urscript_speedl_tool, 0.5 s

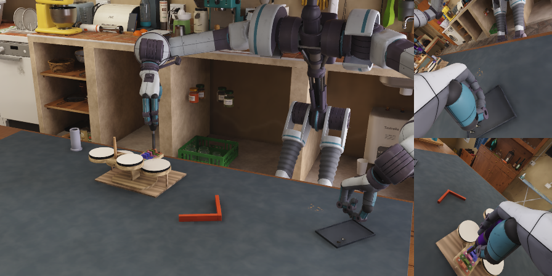R -190 570 1639, 1 100 0, -11 0 -99, 25, tips 22 36 153, 33 80 154, 9 82 154. L 430 742 1239, -11 99 -6, 48 0 -87, 0, tips 24 -50 133, 28 -66 135, 9 -54 84. Base. Camera 1547, 0 37 93, 100 0 0

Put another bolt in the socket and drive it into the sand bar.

speedl(in_tool([0.007, 0.008, -0.005, 0.00, 0.00, 0.00]), a=5) # right
rq_move(233) # right
set_thumb([0.000, 0.000, 0.000]) # right
set_index([0.000, 0.000, 0.000]) # right
set_middle([0.000, 0.000, 0.000]) # right
speedl(in_tool([-0.101, -0.098, -0.046, -0.05, -0.49, -0.37]), a=5) # left
rq_move(255) # left
set_thumb([0.000, 0.000, 0.000]) # left
set_index([0.000, 0.000, 0.000]) # left
set_middle([0.000, 0.000, 0.000]) # left
set_base([0.000, 0.000, 0.000])
